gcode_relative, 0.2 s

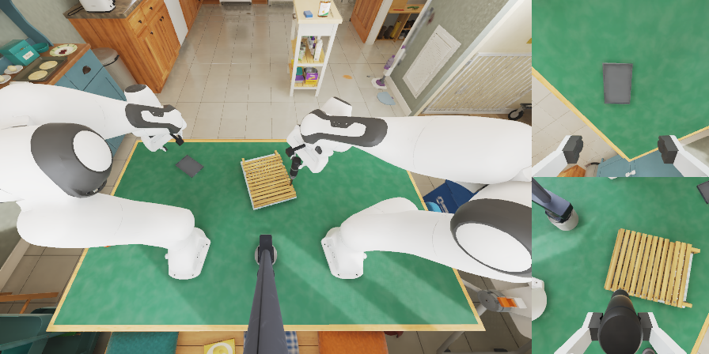R 341 -134 1033, -23 41 -88, 87 50 0, 36. L 479 450 999, 0 0 -100, -82 57 0, 80. Head 0 60. Camera -93 0 1656, 50 0 -87, 0 -100 0

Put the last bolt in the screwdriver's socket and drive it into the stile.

T1 G91 G1 X-0.1 Y0.1 Z-0.6 A0.0 B0.0 C0.0 S26.3
